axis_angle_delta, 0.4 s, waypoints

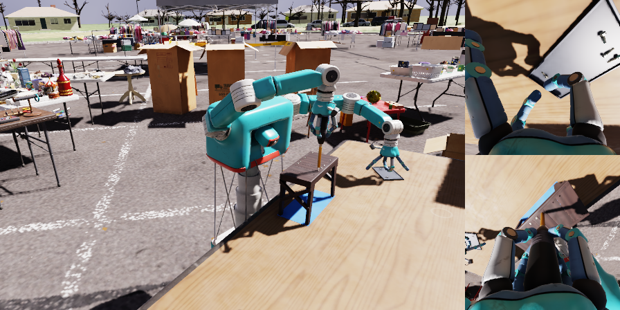R 485 -124 337, -1 0 -100, -98 -18 1, 28, tips 0 -21 122, 21 0 123, 0 21 122, -20 0 122. L 570 377 40, 9 -10 -99, -66 74 -14, 11, tips 0 12 111, 96 0 108, 0 -12 111, -92 0 112. Base. Camera 1070 -1144 722, -67 64 -38, 70 71 -2

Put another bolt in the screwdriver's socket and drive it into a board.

right position: 0.0 0.0 -0.3; gripper: 1.3; thumb: 0.1 2.3 -1.3; index: -3.3 0.0 -2.2; middle: 0.3 -3.3 -2.2; ring: 3.1 0.0 -2.0
left position: 0.0 0.0 0.0; gripper: 1.1; thumb: 0.0 0.0 0.0; index: 0.0 0.0 0.1; middle: 0.0 0.0 0.0; ring: -0.4 0.0 -0.4
